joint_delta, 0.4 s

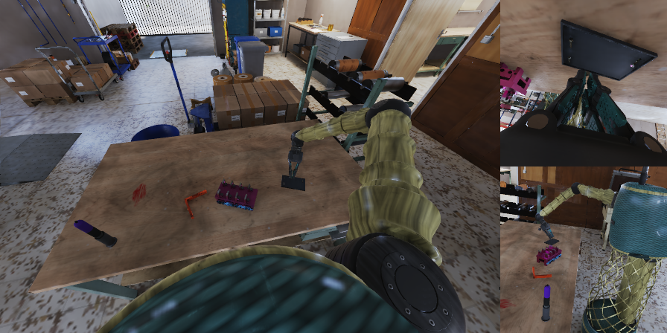R joints 98 59 35 75 -41 -81 -149, 591 -565 832, -53 42 -74, -63 -78 0, 6. Torso joints 766. Base. Head -27 47. Camera 122 -38 1614, 61 -31 -73, -45 -89 0

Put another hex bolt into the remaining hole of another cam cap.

R653536448718369698783501 T498 B500500500
